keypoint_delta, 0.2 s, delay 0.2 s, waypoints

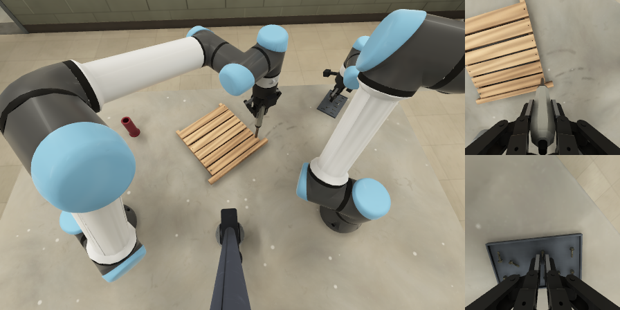R 484 814 718, 0 100 0, 68 0 73, 6. L 101 631 495, 1 100 0, 90 0 43, 27. Camera 844, 0 89 45, 100 0 0

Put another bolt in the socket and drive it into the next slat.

R498500501498500497504500503 L499499500493501495510501504
